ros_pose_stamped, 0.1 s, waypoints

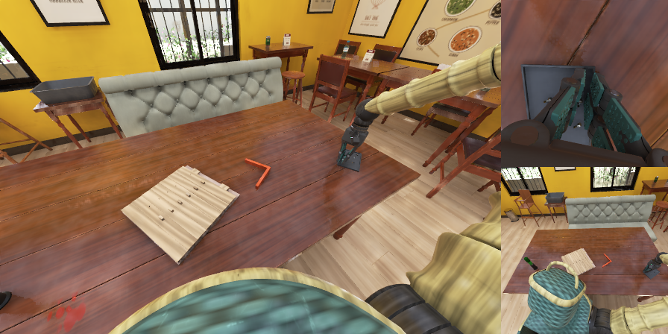R 642 -574 28, -8 11 -99, 83 56 0, 11. Base. Camera 131 -17 550, 71 -14 -69, -20 -98 0
pose: {position: {x: 0.6418, y: -0.5736, z: 0.0281}, orientation: {x: -0.468, y: -0.881, z: -0.030, w: 0.062}}
gripper: {position: 0.0108}
base: {forward: 0.0000, left: 0.0000, turn_left: 0.000}

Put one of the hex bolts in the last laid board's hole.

pose: {position: {x: 0.6375, y: -0.5761, z: 0.0282}, orientation: {x: -0.420, y: -0.905, z: -0.027, w: 0.065}}
gripper: {position: 0.0105}
base: {forward: 0.0002, left: 0.0000, turn_left: 0.000}
